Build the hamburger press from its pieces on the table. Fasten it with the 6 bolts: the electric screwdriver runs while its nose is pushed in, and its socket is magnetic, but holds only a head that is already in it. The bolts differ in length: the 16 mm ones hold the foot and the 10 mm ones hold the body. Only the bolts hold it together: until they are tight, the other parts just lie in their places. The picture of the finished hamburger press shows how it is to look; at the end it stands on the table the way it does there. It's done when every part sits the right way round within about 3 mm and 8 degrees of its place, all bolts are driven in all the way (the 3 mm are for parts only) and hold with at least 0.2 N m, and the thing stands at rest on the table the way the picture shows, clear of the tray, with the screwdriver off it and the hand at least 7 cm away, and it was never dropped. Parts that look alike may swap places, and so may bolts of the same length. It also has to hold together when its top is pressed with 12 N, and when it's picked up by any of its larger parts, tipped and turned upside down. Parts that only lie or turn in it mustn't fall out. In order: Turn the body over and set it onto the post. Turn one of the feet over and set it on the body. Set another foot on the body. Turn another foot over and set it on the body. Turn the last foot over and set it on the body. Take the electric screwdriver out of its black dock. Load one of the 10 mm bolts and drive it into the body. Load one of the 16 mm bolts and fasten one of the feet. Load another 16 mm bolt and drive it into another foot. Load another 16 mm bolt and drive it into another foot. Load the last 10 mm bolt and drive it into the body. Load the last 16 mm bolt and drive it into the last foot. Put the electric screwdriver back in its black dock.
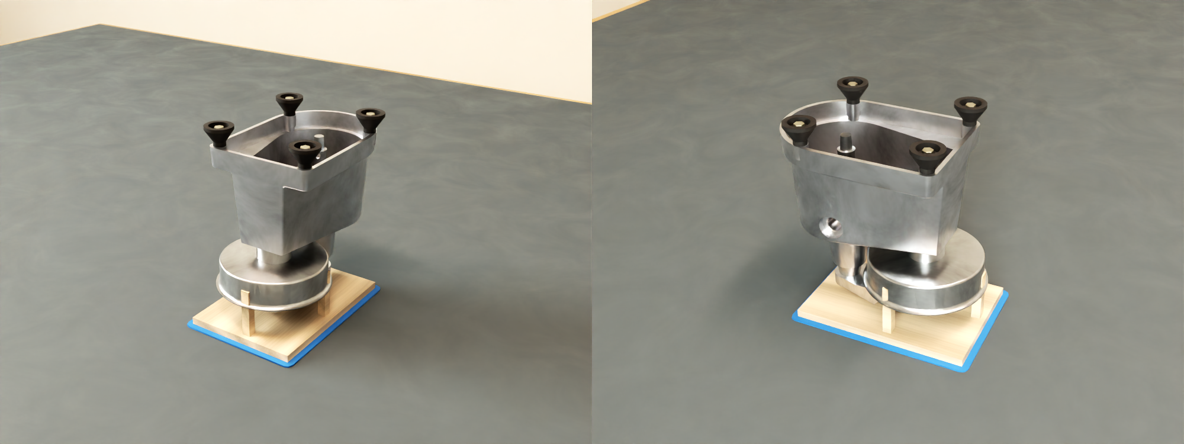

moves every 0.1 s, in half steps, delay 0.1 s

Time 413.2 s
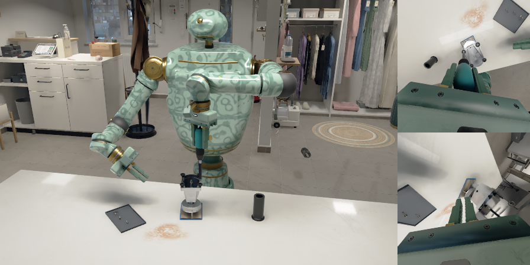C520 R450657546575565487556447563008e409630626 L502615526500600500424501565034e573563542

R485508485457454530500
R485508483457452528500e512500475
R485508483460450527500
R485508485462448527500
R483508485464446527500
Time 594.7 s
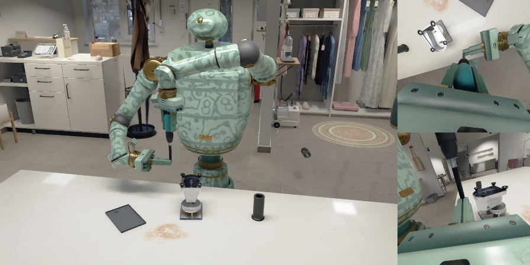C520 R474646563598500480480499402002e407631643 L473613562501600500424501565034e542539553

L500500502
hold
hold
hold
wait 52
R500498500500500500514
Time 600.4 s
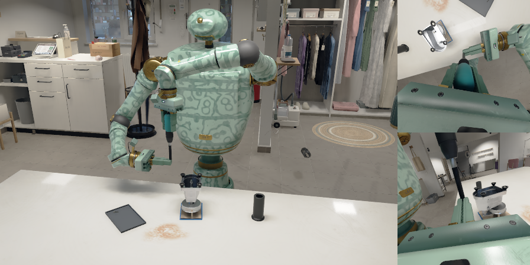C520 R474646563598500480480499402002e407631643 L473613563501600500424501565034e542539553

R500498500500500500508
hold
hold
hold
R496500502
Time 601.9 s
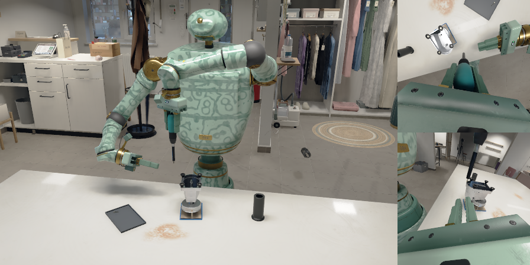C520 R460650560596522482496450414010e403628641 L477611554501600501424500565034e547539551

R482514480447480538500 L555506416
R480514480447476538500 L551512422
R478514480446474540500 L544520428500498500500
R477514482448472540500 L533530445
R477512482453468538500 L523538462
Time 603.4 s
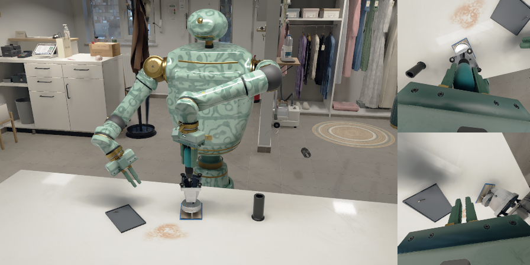C520 R441661543551586492573462557010e406626620 L492634529501600500423500564034e561558543

R473510482477442534500
R473510482481442533500e513494469
R473510482485440531500
R475510482487438531500
R475510482489438531500
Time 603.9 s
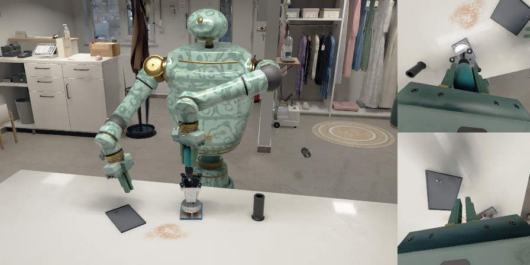C520 R434664537527596497536493593010e409624611 L492633529501600500423500564034e561558543

R475508482491440529500
R476510480496444528500e518496473
R478516480498452524500
R481524484498462518500
R483532489499474512500
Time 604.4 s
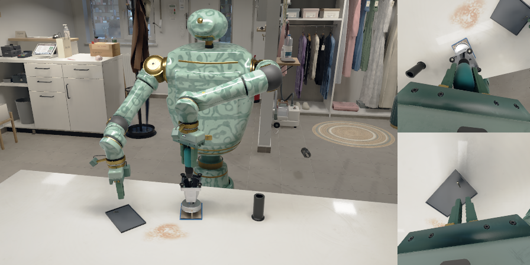C520 R428668531503600501486500599010e413622603 L492633529501600500423500564034e561558543

R489534493499486506500
R496534496
R500526498
R500518500
hold
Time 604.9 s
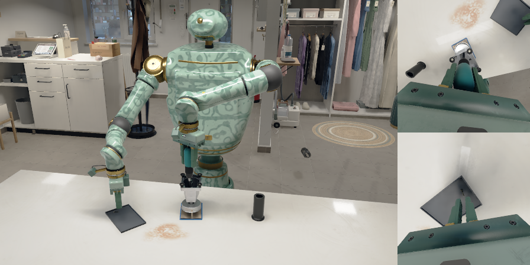C520 R426676530499600501477499597010e416623602 L492633529501600500423500564034e561558543

hold
hold
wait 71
R500502500
R500506500500498500500 L498500502
R498510500 L498502502
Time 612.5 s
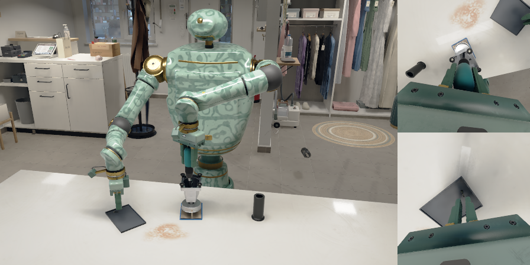C520 R426678530499600500477499597010e416623602 L492633529501600500423500564034e561558543

R494516499500496500500 L496502502
R494518501 L498502502
R496516502
R498512502
R500506500
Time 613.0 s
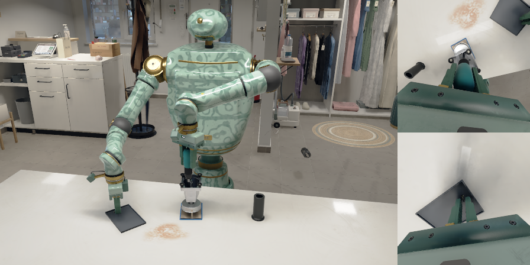C520 R425682529500600501475499597010e416624602 L492635529501600500423500564034e560559543

hold
hold
R502502500500500500490
hold
R500502502
hold
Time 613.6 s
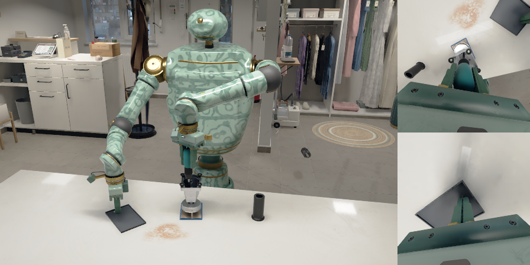C520 R425682529499600501475499597001e417624602 L492635530501600500423500564034e560559543

hold
hold
hold
hold
hold
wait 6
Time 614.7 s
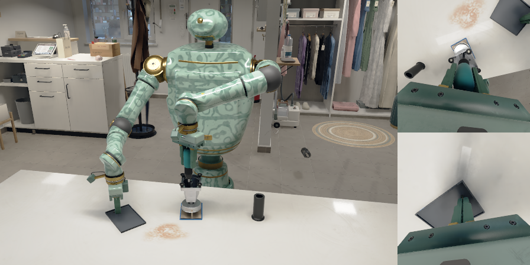C520 R425682529499600500475499597001e417624602 L492635529501600500423500564034e560559543

hold
hold
hold
hold
hold
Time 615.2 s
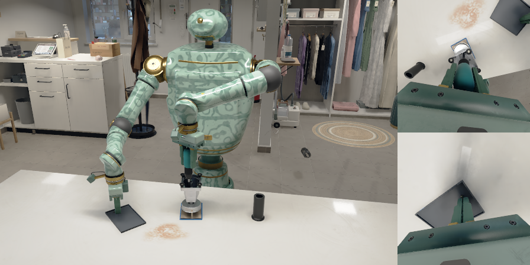C520 R425682529499600500475499597001e417624602 L492635529501600500423500564034e560559543

hold
hold
hold
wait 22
L498498500
L498500500
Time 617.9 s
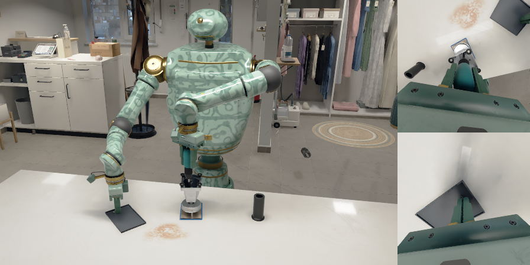C520 R425682529499600500475499597002e417624602 L492635529501600500423500564034e560559543

L498502500
L500504500
hold
L500502498
L502502498
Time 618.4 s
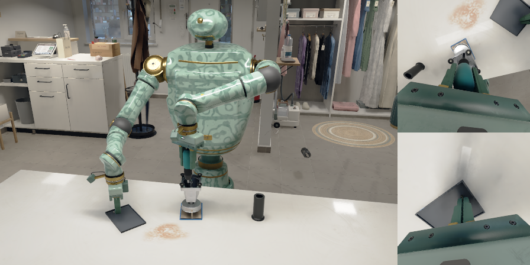C520 R425682529499600500475500597002e417624602 L491635529500600500423500564034e559559543

L502500500
L504500500
L504498502
L502498504
L498500504
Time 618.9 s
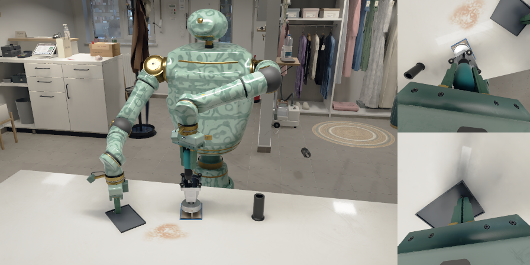C520 R425682529499600500475500597002e417624602 L492635529500600500423500564034e560559543

L496498504
L496498502
L496498500
hold
L500500498
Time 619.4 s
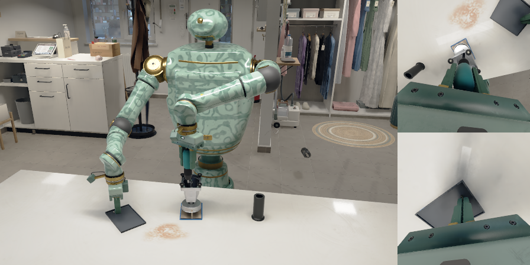C520 R425682529499600500475499597002e417624602 L491635529501600500423501564034e559559543

hold
L502498498
L502498498
L502498500
L500498502
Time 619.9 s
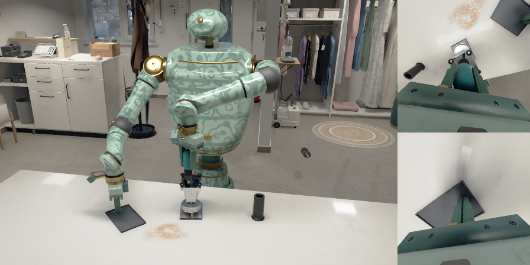C520 R425682529499600500475500597002e417624602 L491636529501600501423500564034e559560543

hold
L500500502
hold
hold
hold
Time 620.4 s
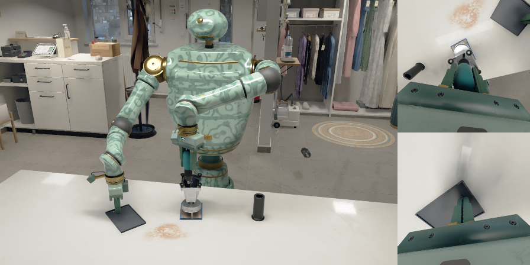C520 R425682529499600500475499597002e417624602 L491636529501600500423500564034e559560543

hold
hold
Le510530497
hold
L500498500
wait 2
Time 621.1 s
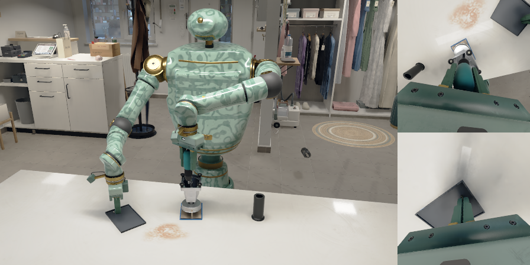C520 R425682529499600500475499597002e417624602 L492636529500600500423500564034e561564543

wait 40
R500500502
R500496502 L500504502
R500490502 L500510502
R502478504 L500510502
R503470506500502500500 L500510502
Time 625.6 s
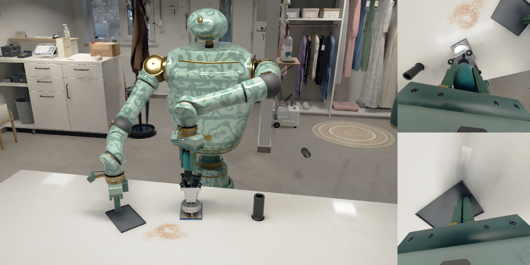C520 R425682530499600501475499597002e417624602 L491637529501600500423501564034e560564543

R507464507500510496500 L500510502
R513462509501518492500 L500510502
R519468516501530488500
R520474520502542482500
R522480520502552478500e492514523
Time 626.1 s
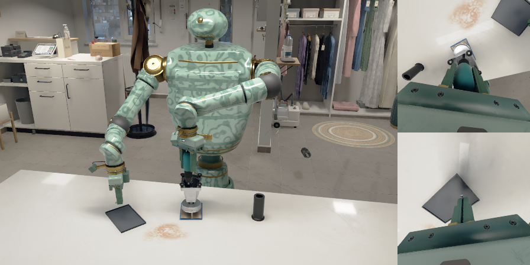C520 R428673532504600500488501599002e414623605 L491638529501600500423501564034e560565543

R527486518504558474500
R527486518508560473500
R527484518510560473500
R527484518513560471500
R527484518517560471500 L500508500
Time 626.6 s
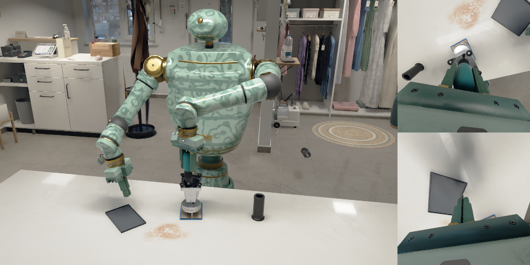C520 R434668537526597496540493591002e411626611 L491638529501600500423501564034e560565542

R524486520518558471500e494508528
R524486520521556470500
R524484520523556470500
R524484520527554470500 L500508502
R524484520529552468500
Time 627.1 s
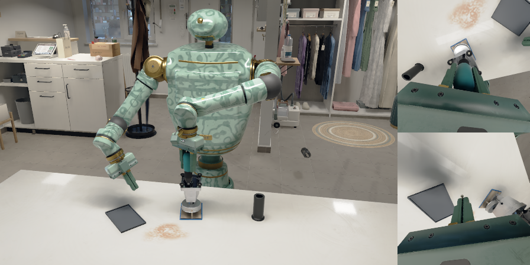C520 R440664543548587492575464555002e408628619 L491638529501600500423501564034e560565542

R522482520531550469500e496506528
R522482520533548469500
R526482520535548467500
R524480520537546467500
R524482520539542467500
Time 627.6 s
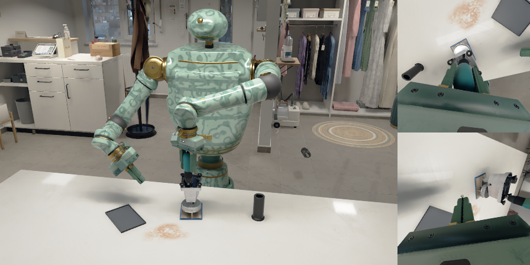C520 R447660549567573488574433502002e406629627 L491638529501600500423501564034e560565542

R522482520541540465500 L500508502
R522482520543540466500e498504528
R520482520545536466500
R522482520547534466500
R522482520549532466500 L500508500
